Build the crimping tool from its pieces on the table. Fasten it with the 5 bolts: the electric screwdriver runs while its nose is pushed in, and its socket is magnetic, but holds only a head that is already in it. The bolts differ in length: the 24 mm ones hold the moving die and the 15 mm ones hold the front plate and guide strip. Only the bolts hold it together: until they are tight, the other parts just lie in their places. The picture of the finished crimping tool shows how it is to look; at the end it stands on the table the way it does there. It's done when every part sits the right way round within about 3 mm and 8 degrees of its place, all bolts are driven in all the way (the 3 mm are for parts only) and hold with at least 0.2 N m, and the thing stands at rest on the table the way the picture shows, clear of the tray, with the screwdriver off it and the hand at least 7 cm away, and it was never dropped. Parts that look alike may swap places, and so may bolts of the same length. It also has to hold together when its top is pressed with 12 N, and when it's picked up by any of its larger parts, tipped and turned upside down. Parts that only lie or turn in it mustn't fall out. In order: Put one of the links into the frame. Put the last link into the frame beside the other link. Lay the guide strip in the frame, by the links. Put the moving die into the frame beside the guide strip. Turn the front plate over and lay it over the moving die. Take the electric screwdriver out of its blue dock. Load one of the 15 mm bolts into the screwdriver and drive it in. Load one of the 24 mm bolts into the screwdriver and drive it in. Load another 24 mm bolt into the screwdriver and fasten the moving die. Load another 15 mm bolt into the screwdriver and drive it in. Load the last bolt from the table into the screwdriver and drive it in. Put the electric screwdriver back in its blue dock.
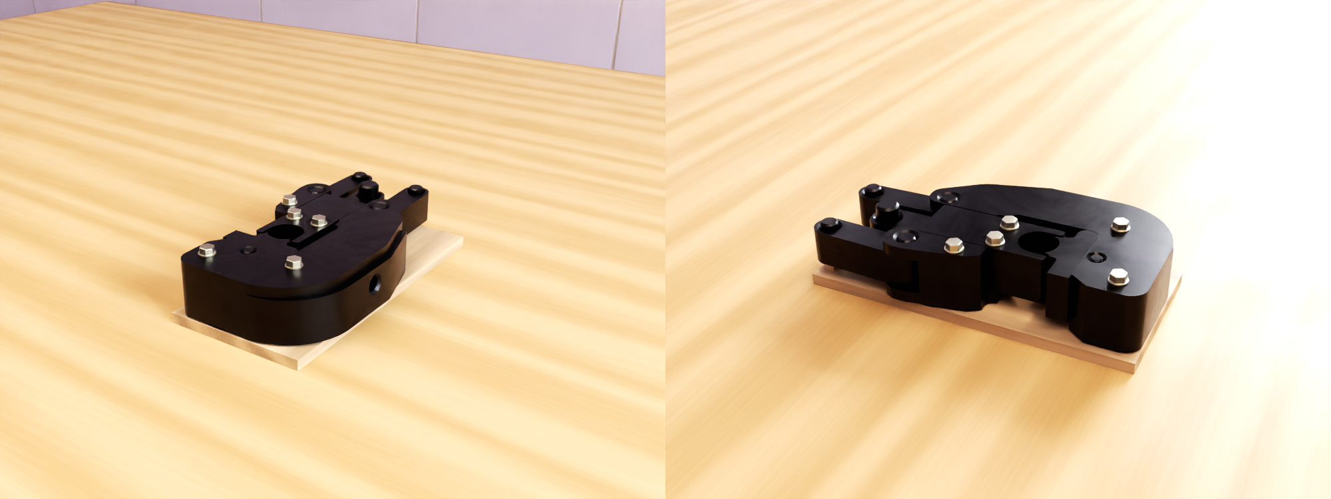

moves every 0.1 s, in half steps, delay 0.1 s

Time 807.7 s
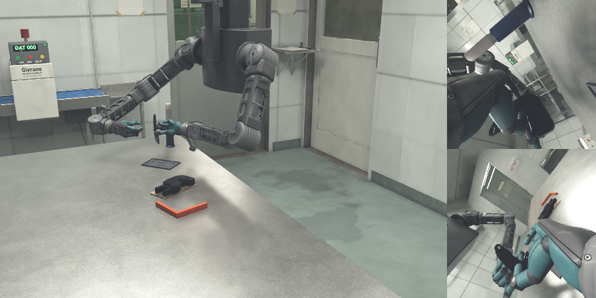C517 R411633768595501532532509406029t516516607i516578607m506544574r490540566e406606845 L422640772405499468532508406017t515475607i517432606m506455563r490457555e522625689

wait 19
Lt500489497
hold
hold
hold
hold
hold
hold
hold
hold
hold
hold
Li502510495
hold
Lt501489497
hold
hold
hold
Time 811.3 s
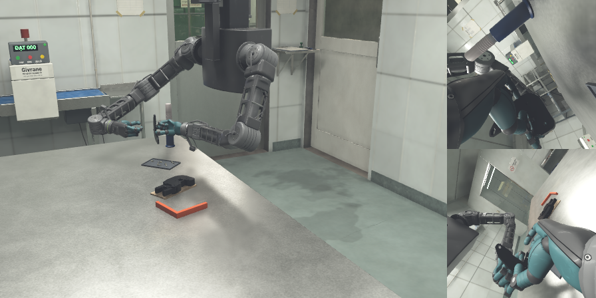C517 R411633768595501532532509406029t516516607i516578607m506544574r490540566e406606845 L422640772405499468532508406017t517475607i518432607m506455563r490457556e522625689

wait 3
Lt499489496
hold
hold
Lt499490497
hold
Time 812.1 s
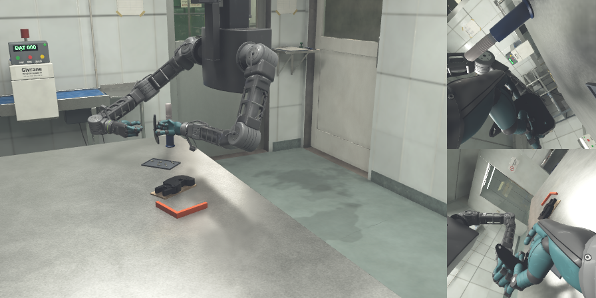C517 R411633768595501532532509406029t516516607i516578607m506544574r490540566e406606845 L422640772405499468532508406017t517475607i518432607m506455563r490457556e522625689

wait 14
L501500493501496496500
L503504481504492490500
L508508470503488484500
L511512460506482478500
L514512454507478474500
